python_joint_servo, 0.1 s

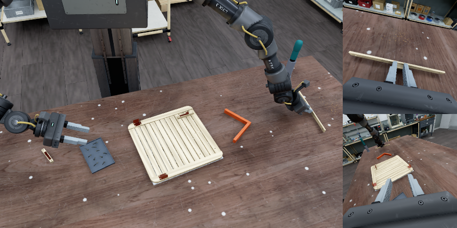R joints 61 40 -101 98 -11 19 -129, 470 -46 206, 0 92 -38, 100 0 0, 43. L joints 38 61 -123 42 -26 -25 20, 207 891 26, -10 79 -61, 99 13 0, 17. Torso joints 865. Base. Camera 1105 216 1007, -67 4 -74, 5 100 1
right.servo_j([1.072, 0.691, -1.756, 1.703, -0.189, 0.336, -2.254])
right.gripper.move(0.043)
left.servo_j([0.663, 1.063, -2.154, 0.741, -0.448, -0.443, 0.342])
left.gripper.move(0.017)
torso.move(0.865)
base.move(0.000, 0.000, 0.000)

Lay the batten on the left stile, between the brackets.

left.servo_j([0.801, 1.172, -2.168, 0.953, -0.515, -0.542, 0.282])
left.gripper.move(0.000)
